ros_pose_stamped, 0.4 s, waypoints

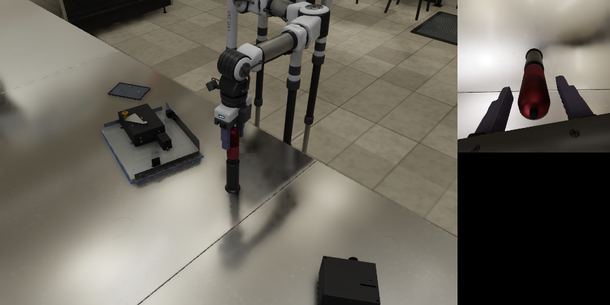R 766 276 193, 0 -1 -100, -100 -1 0, 59. Base. Camera 1478 740 856, -64 -43 -64, -56 83 0
pose: {position: {x: 0.7656, y: 0.2762, z: 0.1929}, orientation: {x: 0.711, y: -0.704, z: 0.005, w: 0.003}}
gripper: {position: 0.0595}
base: {forward: 0.0000, left: 0.0000, turn_left: 0.000}

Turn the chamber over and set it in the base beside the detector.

pose: {position: {x: 0.7660, y: 0.2770, z: 0.2666}, orientation: {x: 0.710, y: -0.704, z: 0.005, w: 0.005}}
